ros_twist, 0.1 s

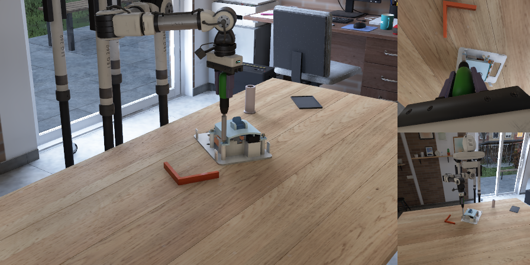R 691 -198 234, 1 1 -100, -98 17 0, 34. Base. Camera 1661 -1575 779, -57 73 -37, 79 61 0

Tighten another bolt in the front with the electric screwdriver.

twist: {linear: {x: 0.000, y: 0.000, z: 0.000}, angular: {x: 0.00, y: 0.00, z: 0.00}}
gripper: {position: 0.025}
cmd_vel: {linear: {x: 0.000, y: 0.000}, angular: {z: 0.00}}
